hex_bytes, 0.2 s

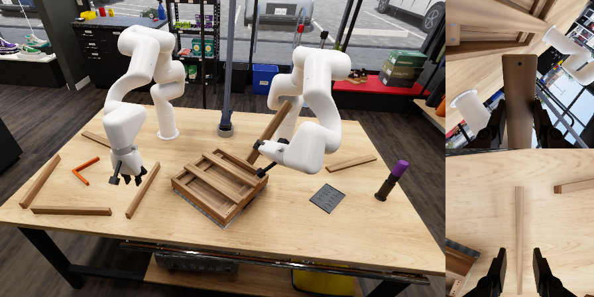R -334 673 638, 0 100 -1, -98 0 19, 36. L 171 581 725, -39 46 79, -73 -68 3, 37. Camera 807, 2 63 78, 100 -3 0

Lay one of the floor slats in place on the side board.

80080180080080080097D81586B915AF972C9AFFFF
